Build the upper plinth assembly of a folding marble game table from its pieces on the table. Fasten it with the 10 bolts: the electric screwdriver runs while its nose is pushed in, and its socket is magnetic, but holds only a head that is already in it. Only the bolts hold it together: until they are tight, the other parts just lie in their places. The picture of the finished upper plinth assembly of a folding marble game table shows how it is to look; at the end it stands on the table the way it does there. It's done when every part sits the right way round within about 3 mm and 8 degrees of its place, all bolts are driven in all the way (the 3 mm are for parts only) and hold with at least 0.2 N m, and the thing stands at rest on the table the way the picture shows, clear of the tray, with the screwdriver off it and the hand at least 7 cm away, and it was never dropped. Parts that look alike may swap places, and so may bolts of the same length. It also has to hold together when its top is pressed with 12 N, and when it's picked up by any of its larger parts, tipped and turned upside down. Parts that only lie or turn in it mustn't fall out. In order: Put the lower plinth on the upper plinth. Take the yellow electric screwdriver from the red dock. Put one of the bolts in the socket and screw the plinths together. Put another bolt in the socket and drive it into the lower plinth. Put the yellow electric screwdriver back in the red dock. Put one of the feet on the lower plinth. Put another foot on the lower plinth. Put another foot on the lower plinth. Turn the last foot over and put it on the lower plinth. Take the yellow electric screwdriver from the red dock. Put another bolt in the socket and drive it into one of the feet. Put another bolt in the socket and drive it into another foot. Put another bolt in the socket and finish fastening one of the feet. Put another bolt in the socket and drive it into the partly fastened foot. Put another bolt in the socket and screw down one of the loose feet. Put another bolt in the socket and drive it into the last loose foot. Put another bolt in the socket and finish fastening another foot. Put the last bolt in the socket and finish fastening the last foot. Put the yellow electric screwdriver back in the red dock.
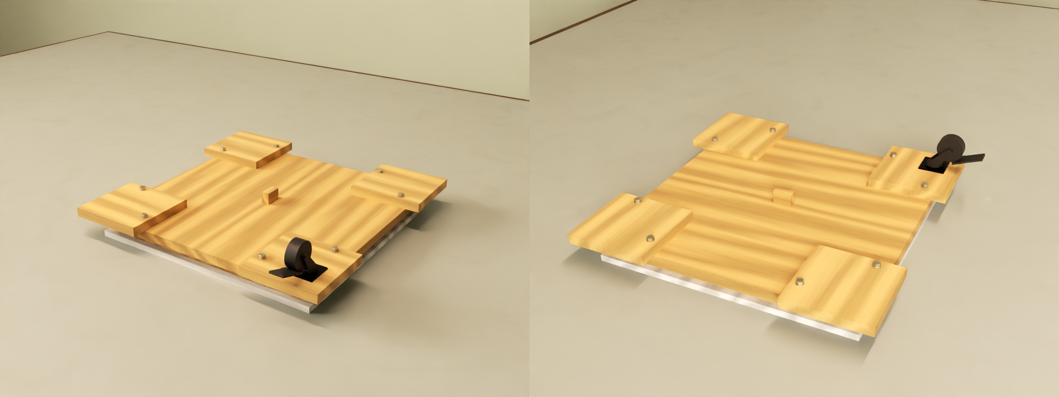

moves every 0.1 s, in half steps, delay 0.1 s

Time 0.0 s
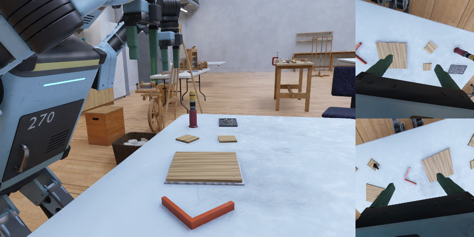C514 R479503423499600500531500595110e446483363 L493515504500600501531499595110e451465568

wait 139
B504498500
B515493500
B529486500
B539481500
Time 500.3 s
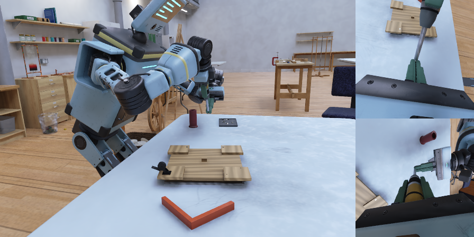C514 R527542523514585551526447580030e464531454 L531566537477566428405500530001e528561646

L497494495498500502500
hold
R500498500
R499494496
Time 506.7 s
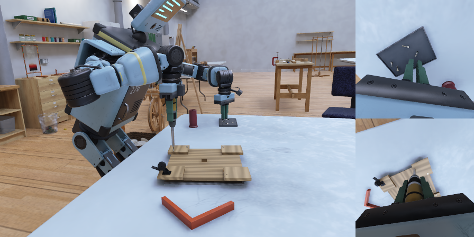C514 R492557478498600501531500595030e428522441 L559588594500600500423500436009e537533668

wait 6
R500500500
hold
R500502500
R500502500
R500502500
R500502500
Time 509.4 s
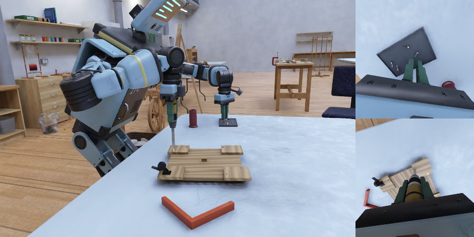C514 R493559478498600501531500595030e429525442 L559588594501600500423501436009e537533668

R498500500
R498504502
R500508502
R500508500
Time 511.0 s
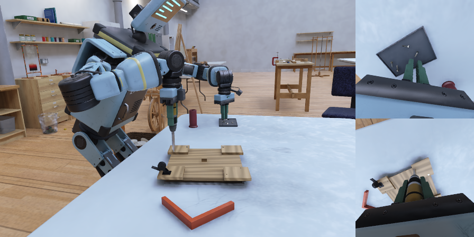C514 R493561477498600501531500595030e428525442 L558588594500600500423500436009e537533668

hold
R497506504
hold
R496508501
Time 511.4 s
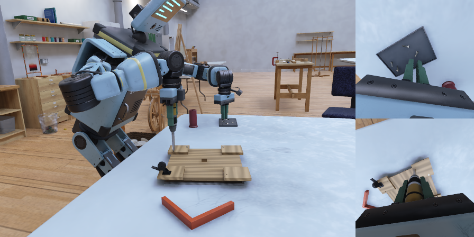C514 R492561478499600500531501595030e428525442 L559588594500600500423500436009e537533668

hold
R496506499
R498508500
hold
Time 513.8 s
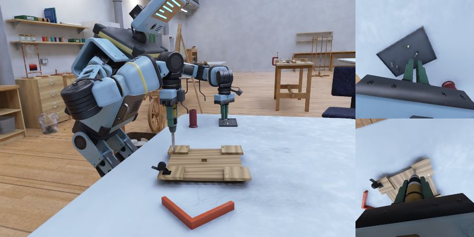C514 R492562478499600501531500595030e428531443 L559588594500600500423500436009e537533668

hold
hold
R498508500
hold
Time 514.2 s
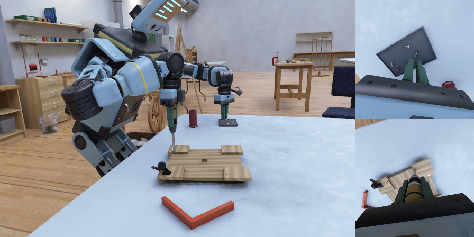C514 R492562478499600500531500595030e429531443 L558588594500600500423500436009e537533668

hold
hold
hold
R498508502
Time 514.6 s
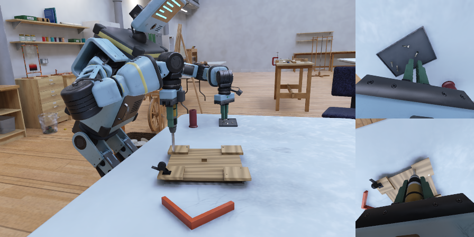C514 R492563478499600501531500595030e428531443 L558588594500600500423500436009e537533668

hold
hold
R500508500
hold
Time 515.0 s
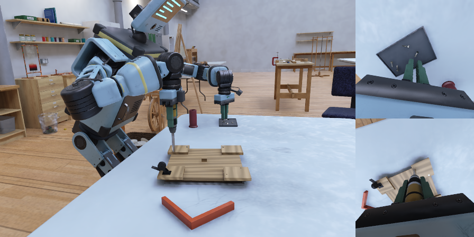C514 R492563478499600500531500595030e428531443 L558588594500600500423500436009e537533668

hold
R498508502
hold
hold
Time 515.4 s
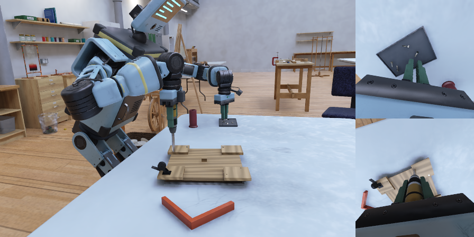C514 R492563478499600500530500595030e428531443 L559588594500600500423500436009e537533668

hold
hold
hold
hold
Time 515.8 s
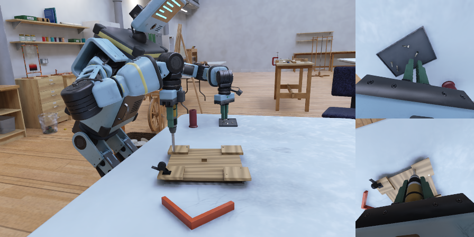C514 R492563478499600500531500595030e428531443 L559588594500600500423500436009e537533668

hold
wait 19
L500500500500500500505
L500504498
L503510496500500500497
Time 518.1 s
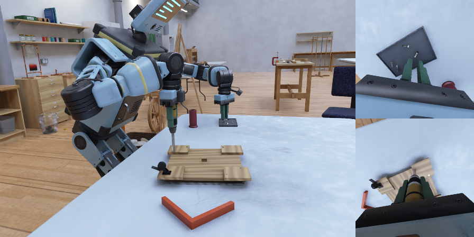C514 R492563478499600500531500595030e428531443 L558588594500600500423500436014e537533668

L505518495
L505524493
L503522494
L503516496
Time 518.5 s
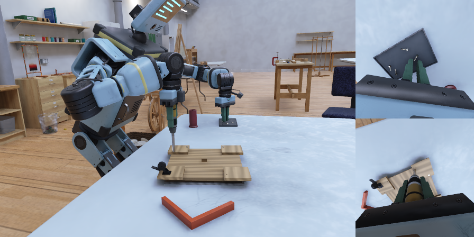C514 R492563478499600500531500595030e428531443 L559592593500600500423500436011e537534667

L500508498
L500504500
hold
hold
hold
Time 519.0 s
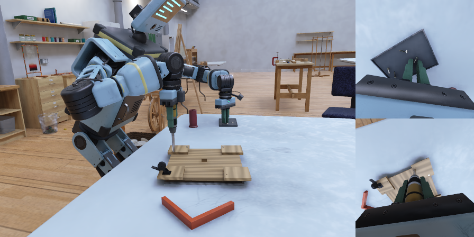C514 R492563478499600500531500595030e428531443 L559594593500600500423500436011e537536666

hold
L500504500
L500506500
L500508500
L500508498
L500506498
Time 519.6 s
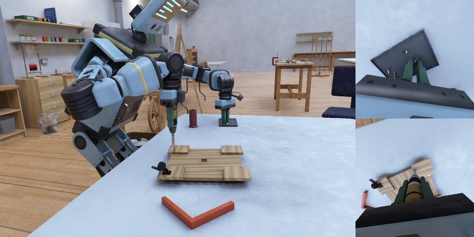C514 R492563478499600500531500595030e428531443 L559595593500600500423500436011e537536666

R500510500 L500500500
hold
hold
hold
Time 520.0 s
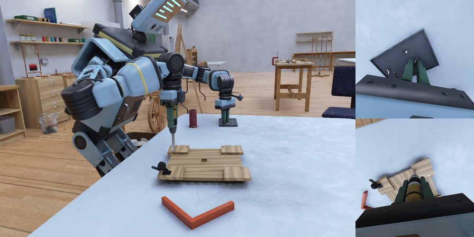C514 R492563478498600501531500595030e428531443 L559595593500600500423500436011e537536666

hold
hold
L500500498500500500489
hold
hold
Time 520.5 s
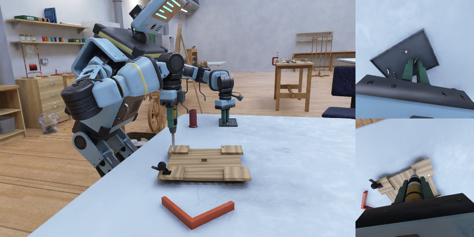C514 R492563478498600501531500595030e428531443 L559595593500600500423500436007e537536666

hold
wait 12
R498510502
hold
hold
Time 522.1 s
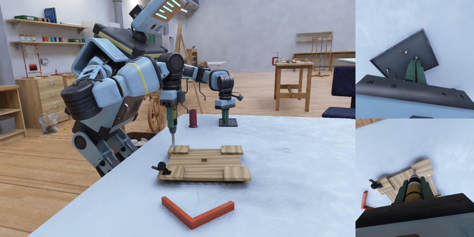C514 R492563478499600500531500595030e428531443 L559595593500600500423500436001e537536666

R498510500
hold
hold
hold
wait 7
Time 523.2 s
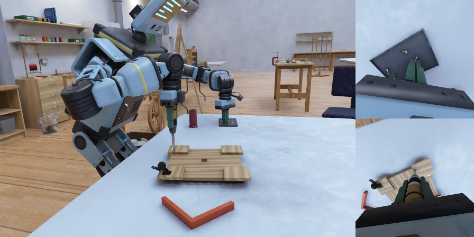C514 R492563478499600501531500595030e428531443 L559595593500600500423500436001e537536666

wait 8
R498508500 L500492500
R498502500 L500482498500498500500
R498492500e502488498 L499472496498490500500
R500480502e507478495 L495466491498478502500
R501464506e511472495 L492464485495460505500
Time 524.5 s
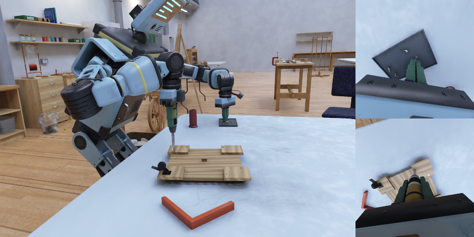C514 R492562478499600501531500595030e428530443 L559592592501600500425500434001e537535666

R507448511504500501500e519472497 L489468478493444507500
R519444523510500497500e527472498 L486478474491428509500
R529448536515500496500e535476499 L482490471490416513500
R543450555521500493500 L482490467490410513500
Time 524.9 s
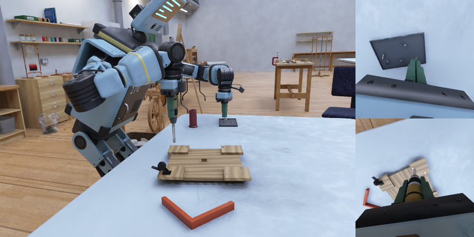C514 R494553480498600505531496595030e432525442 L557585588497600494457494410001e538535665

R553456568527500492500 L482490467492410515500
R560462575530500490500 L482492467491410519500
R562462576532500490500 L484490467491410521500
R562462577532500490500e560506521 L484490467493410523500e497512493
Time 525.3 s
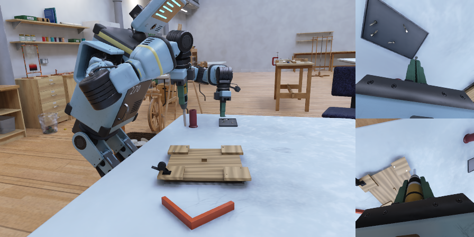C514 R505544494504597523530477593030e444524444 L553583581493598484523486404001e537538664

R562462577530500490500 L484488467494410525500
R556468573528500490500 L482490467496410528500
R550476564523500491500 L482492467496412530500
R537488550517500494500 L482490467495414532500
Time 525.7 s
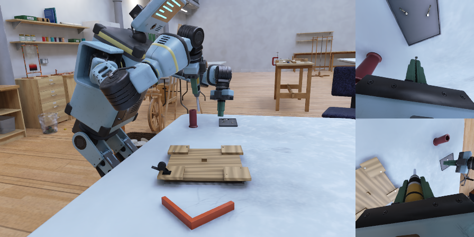C514 R518536510510590543528456585030e457526449 L550581574490596473580492440001e536542662

R525500536513500496500 L480488467495414534500
R513506522 L480488467497414538500
R507506511 L482488467498416540500e495516489
R501504504 L482488467500418542500
